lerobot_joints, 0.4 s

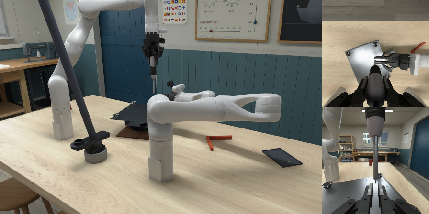R joints -44 94 -77 119 -6 14 108, 430 -21 188, 0 100 -9, 100 0 0, 12. L joints 26 29 -31 58 15 97 -52, 429 -2 388, 0 0 -100, 0 -100 0, 31. Camera -679 -907 599, 75 58 -31, 61 -79 -2
{"right_j1.pos": -44.2, "right_j2.pos": 94.3, "right_j3.pos": -76.8, "right_j4.pos": 119.0, "right_j5.pos": -5.7, "right_j6.pos": 14.5, "right_j7.pos": 107.6, "right_grip.pos": 14, "left_j1.pos": 25.9, "left_j2.pos": 28.8, "left_j3.pos": -31.3, "left_j4.pos": 57.6, "left_j5.pos": 14.6, "left_j6.pos": 96.9, "left_j7.pos": -52.2, "left_grip.pos": 36}

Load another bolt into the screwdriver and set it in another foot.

{"right_j1.pos": -49.5, "right_j2.pos": 93.3, "right_j3.pos": -76.4, "right_j4.pos": 119.1, "right_j5.pos": -4.1, "right_j6.pos": 19.5, "right_j7.pos": 108.2, "right_grip.pos": 14, "left_j1.pos": 26.4, "left_j2.pos": 32.2, "left_j3.pos": -30.3, "left_j4.pos": 51.4, "left_j5.pos": 15.9, "left_j6.pos": 99.6, "left_j7.pos": -50.0, "left_grip.pos": 25}
